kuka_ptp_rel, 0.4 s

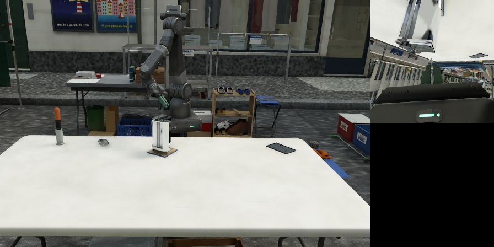R joints 52 19 109 68 63 45, 399 -174 1021, 75 38 -55, -57 79 -23, 6. Torso joints 445. Base. Camera 2240 -551 1518, -92 25 -31, 25 97 2

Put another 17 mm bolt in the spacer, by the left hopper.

PTP_REL {A1 8.67, A2 4.62, A3 -5.00, A4 3.83, A5 3.36, A6 7.67}
GRIP(0.0)
